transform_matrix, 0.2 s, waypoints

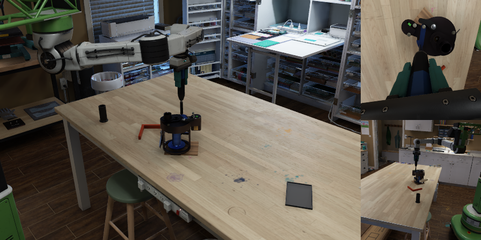R 770 -252 313, 0 0 -100, -99 16 0, 32. Base. Camera -538 -1094 896, 75 49 -44, 54 -84 -2
matrix: -0.165 -0.986 0.003 0.770 -0.986 0.165 0.004 -0.252 -0.005 -0.003 -1.000 0.313; gripper: 0.032
base: 0.000 0.000 0.000

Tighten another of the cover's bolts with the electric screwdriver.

matrix: -0.166 -0.986 0.000 0.770 -0.986 0.166 -0.001 -0.253 0.001 0.000 -1.000 0.310; gripper: 0.000
